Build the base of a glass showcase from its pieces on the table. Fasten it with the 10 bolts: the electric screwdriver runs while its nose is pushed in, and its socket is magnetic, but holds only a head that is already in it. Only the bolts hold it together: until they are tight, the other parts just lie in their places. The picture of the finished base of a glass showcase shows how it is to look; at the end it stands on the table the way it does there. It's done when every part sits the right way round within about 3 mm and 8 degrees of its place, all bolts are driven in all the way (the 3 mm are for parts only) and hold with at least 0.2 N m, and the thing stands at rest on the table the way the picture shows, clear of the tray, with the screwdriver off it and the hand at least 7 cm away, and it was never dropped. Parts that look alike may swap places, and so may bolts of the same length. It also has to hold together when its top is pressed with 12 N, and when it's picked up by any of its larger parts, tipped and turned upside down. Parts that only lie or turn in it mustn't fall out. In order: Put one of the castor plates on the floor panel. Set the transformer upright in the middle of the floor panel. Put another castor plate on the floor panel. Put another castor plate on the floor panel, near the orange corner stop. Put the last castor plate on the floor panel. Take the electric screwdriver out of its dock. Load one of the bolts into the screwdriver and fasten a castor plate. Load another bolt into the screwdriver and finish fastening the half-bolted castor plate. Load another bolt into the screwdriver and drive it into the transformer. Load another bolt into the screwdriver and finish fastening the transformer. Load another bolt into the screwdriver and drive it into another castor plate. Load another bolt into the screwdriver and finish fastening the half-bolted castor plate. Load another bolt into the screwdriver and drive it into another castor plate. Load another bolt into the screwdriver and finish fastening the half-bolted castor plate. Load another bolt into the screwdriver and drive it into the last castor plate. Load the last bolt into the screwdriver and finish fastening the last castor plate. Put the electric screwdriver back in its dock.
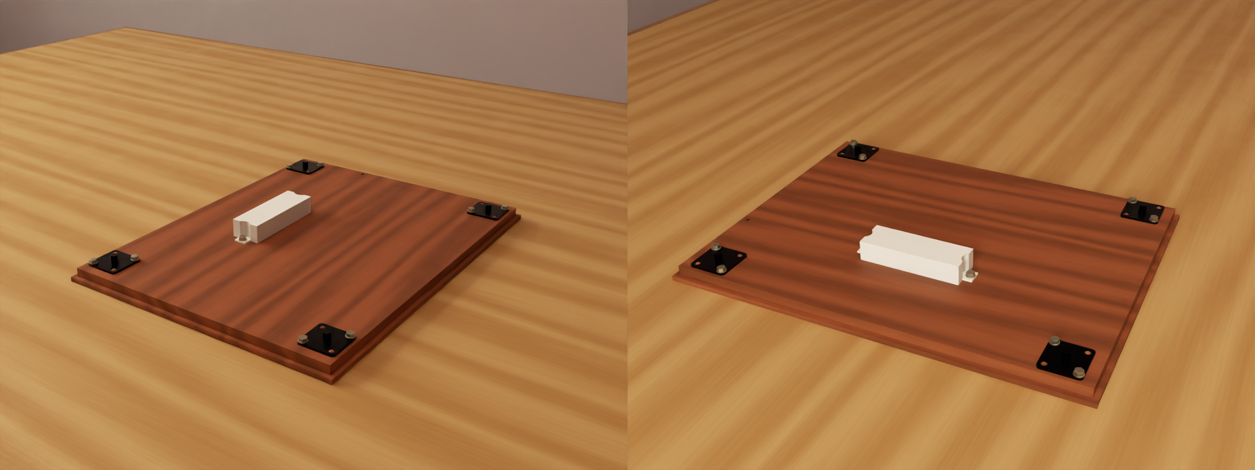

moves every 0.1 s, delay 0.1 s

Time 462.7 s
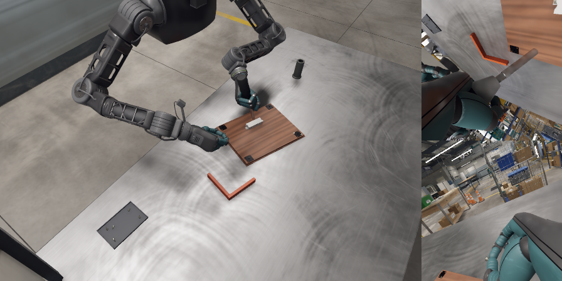C550 R513695417567547558565501424000t518540606i519552608m507545563r490543556e386682457 L546686446579504438554449566000t537435602i520465572m505466571r491470568e570686564

R550509526518483482500i501495496 L524468490498491510500r499488480
R549510527520484483500 L523469490498491510500
R547510526521486484500 L523471490497491509500
R544511526521487485500 L522473489497492509500
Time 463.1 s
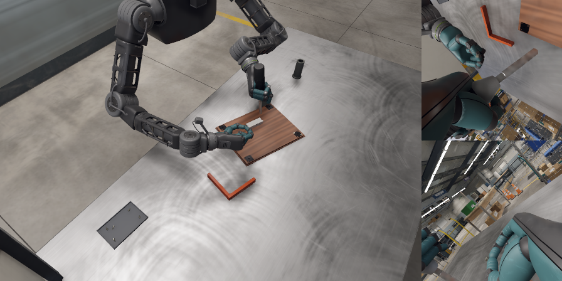C550 R533697430557511581582500443000t518540606i519552608m507545563r490543556e412697459 L556673442585513449551459575000t537435602i520465572m505466571r491470568e571682558

R540510526520489487500 L521475489497493508500
R535505527516492490500 L517477491498494507500
R527500526511494494500 L513482494498495505500
R518495522506497497500 L508489496499497504500
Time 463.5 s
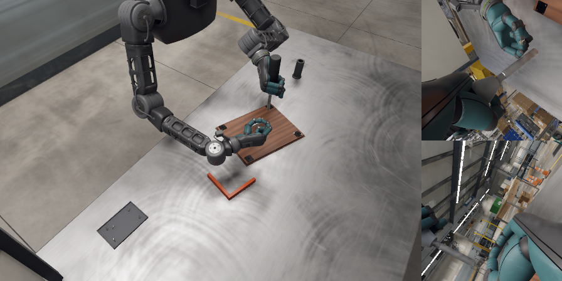C550 R549699441544480588589498455000t518540606i519552608m507545563r490543556e435704466 L565663439588520457547467582000t537435602i520465572m505466571r491470568e570679552

R511494518 L505494497499498503500
R506495513
R504497508
R502499503500500500500
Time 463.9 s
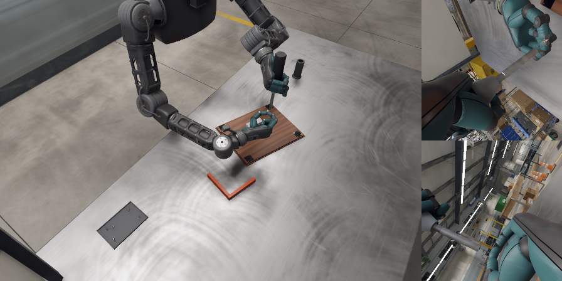C550 R553697448542476588590498457000t518540606i519552608m507545563r490543556e439705469 L567661438589522459546469584000t537435602i520465572m505466571r491470568e570677550

hold
hold
hold
hold
hold
hold
hold
hold
hold
Lm501490482
hold
hold
hold
hold
hold
hold
hold
hold
hold
hold
Li502492483
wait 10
Lm500491481
hold
hold
hold
hold
hold
hold
hold
hold
L501499500501499501500
L502499504501491501500
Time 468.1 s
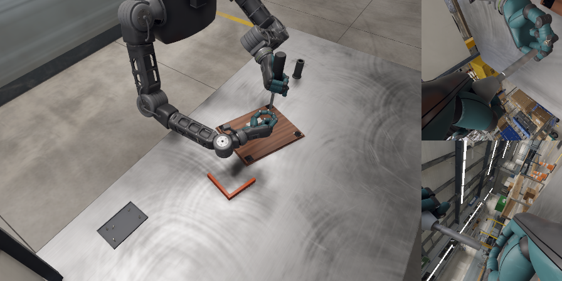C550 R553696449542476588590498457000t518540606i519552608m507545563r490543556e439705470 L567661438589521459546469584000t537435602i520465572m505466571r491470568e570677550

L503499507500483501500
L503499508500479500500
L503499508500478500500t497492495
L502498506500485501500
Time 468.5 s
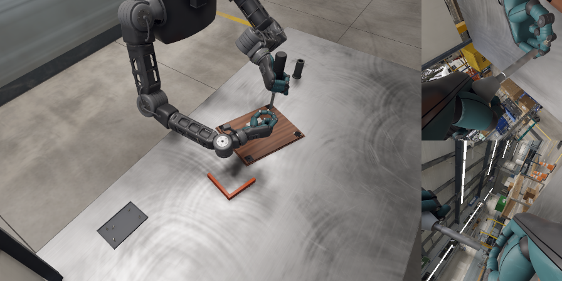C550 R553696449542476588590498457000t518540606i519552608m507545563r490543556e439705470 L569661441595522477528469591000t537435602i520465572m505466571r491470568e566677546

hold
L501499501501498501500
hold
hold
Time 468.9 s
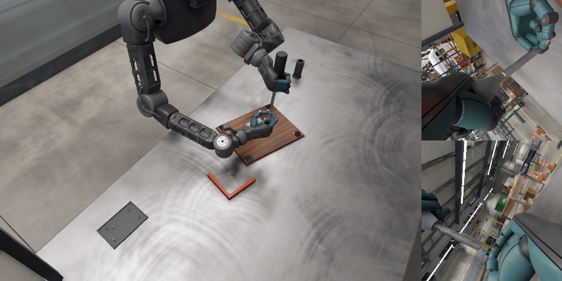C550 R553696449542476588590498457000t518540606i519552608m507545563r490543556e439705470 L569661443597522491516469594000t537435602i520465572m505466571r491470568e563677542

hold
hold
hold
Lm501490482
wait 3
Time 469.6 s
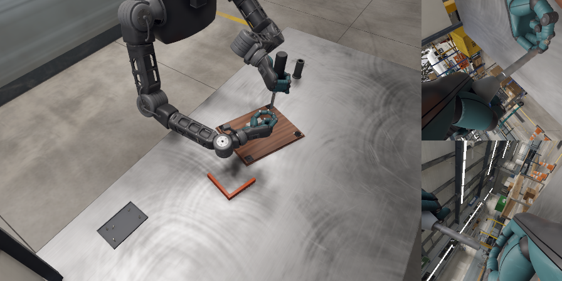C550 R553696449542476588590498457000t518540606i519552608m507545563r490543556e439705470 L569661443597522491516469594000t537435602i520465572m506466571r491470568e563676542

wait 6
Li501492483
L500501501
L499505502500500502500
L498508503501500503500
L498508503502500503500
L499506502
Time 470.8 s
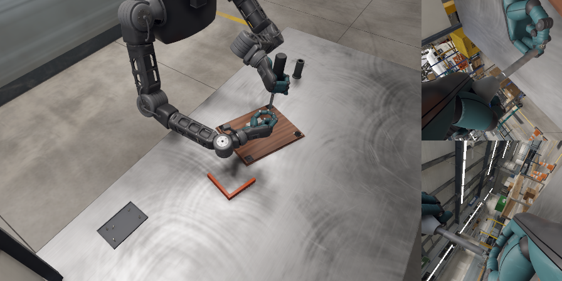C550 R553696449542476588590498457000t518540606i519552608m507545563r490543556e439705470 L569663444597523491516469594000t537435602i519465572m506466571r491470568e563678543

R500499500 Lm500491481
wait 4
Li502492483
hold
hold
L499501500
L499502500
